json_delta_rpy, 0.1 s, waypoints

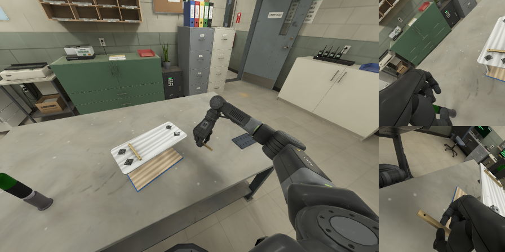R 471 -294 886, 1 0 -100, -35 94 0, 0, tips 18 34 106, 19 55 108, 7 44 69, -10 41 61, -21 40 55. L 406 289 1152, 0 0 -100, -98 21 0, 17, tips 17 -25 107, 17 -69 108, 6 -43 74, -10 -41 66, -21 -39 59. Base. Head -24 36. Camera 98 -36 1377, 70 -33 -63, -41 -91 2

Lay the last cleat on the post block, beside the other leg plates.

{"right": {"position": {"x": 20.6, "y": 45.6, "z": 70.0}, "rotation": {"roll": 0.1, "pitch": 0.2, "yaw": 0.5}, "thumb": {"thumb_x": -0.6, "thumb_y": 2.2, "thumb_z": -1.2}, "index": {"index_x": 0.0, "index_y": -2.3, "index_z": -1.2}, "middle": {"middle_x": -0.1, "middle_y": 0.0, "middle_z": -0.1}, "ring": {"ring_x": 0.0, "ring_y": 0.0, "ring_z": 0.5}, "little": {"little_x": 0.1, "little_y": 0.1, "little_z": 0.1}}, "left": {"position": {"x": -0.1, "y": -0.1, "z": 0.2}, "rotation": {"roll": -0.3, "pitch": 0.3, "yaw": 0.5}, "thumb": {"thumb_x": -0.1, "thumb_y": 0.2, "thumb_z": 0.0}, "index": {"index_x": 0.0, "index_y": -0.1, "index_z": -0.3}, "middle": {"middle_x": 0.5, "middle_y": -0.5, "middle_z": -0.6}, "ring": {"ring_x": 0.0, "ring_y": -0.2, "ring_z": -0.6}, "little": {"little_x": 0.1, "little_y": 0.0, "little_z": 0.0}}, "base": {"forward": 0.1, "left": -0.3, "turn_left": 0.0}, "head": {"pan": 0.1, "tilt": 0.0}}
